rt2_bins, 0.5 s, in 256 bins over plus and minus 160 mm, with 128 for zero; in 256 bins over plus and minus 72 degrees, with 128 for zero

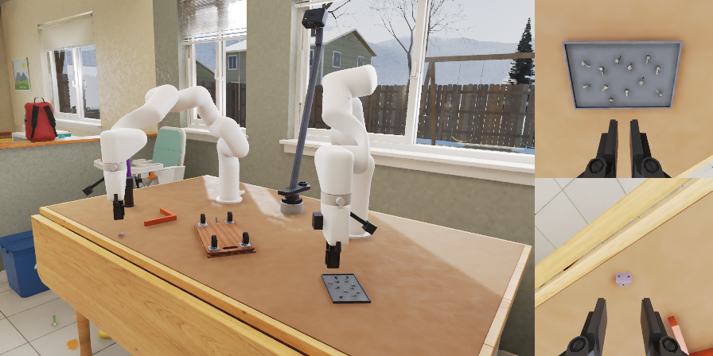R 653 -279 92, -2 1 -100, -56 -83 0, 35. L 485 481 91, 0 0 -100, 73 68 0, 12. Camera 1305 929 500, -76 -62 -21, -64 77 2

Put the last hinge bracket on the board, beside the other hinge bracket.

0 128 128 125 129 130 192 156 128 128 128 128 128 128 221
